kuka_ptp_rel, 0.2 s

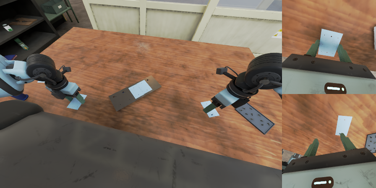R joints 124 58 -97 121 -90 85 22, 438 -257 862, -1 0 -100, 66 -75 -1, 72. L joints 122 87 -106 130 -96 81 45, 346 393 813, -6 -1 -100, 3 -100 1, 59. Torso joints 358. Base. Camera 198 15 1244, 51 12 -85, 22 -97 0

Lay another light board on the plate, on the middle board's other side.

R: PTP_REL {A1 -1.06, A2 0.99, A3 -0.22, A4 -3.03, A5 -0.72, A6 -0.74, A7 1.59}
R: GRIP(81.7)
L: PTP_REL {A1 0.73, A2 -3.93, A3 2.55, A4 0.42, A5 2.27, A6 2.18, A7 -9.63}
L: GRIP(55.9)
